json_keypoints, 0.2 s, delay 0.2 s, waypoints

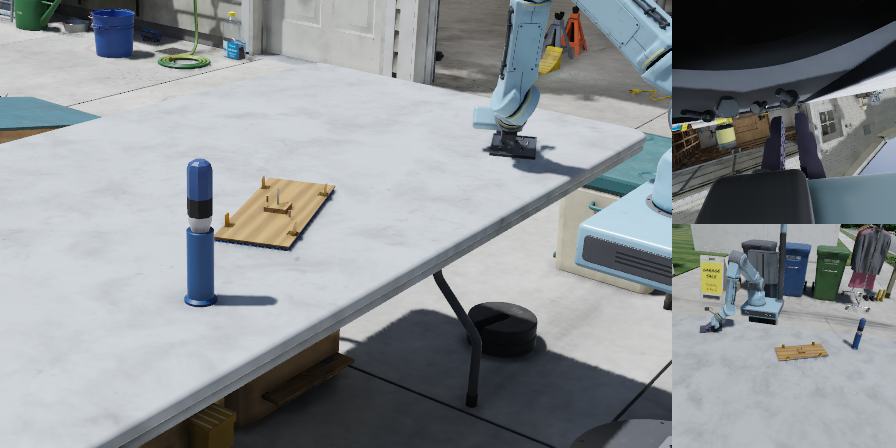R 546 -207 30, 41 -71 -58, 87 50 0, 12. Base. Camera -480 1796 680, 55 -75 -37, -79 -61 4
{"arm": {"points": [497.2, -122.2, 98.6, 532.5, -215.1, 29.5, 560.0, -199.3, 29.6]}, "base": [0.0, 0.0, 0.000]}

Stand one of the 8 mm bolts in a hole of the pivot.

{"arm": {"points": [497.3, -135.8, 92.6, 539.7, -225.7, 23.5, 565.9, -207.8, 23.6]}, "base": [0.0, -0.2, 0.000]}
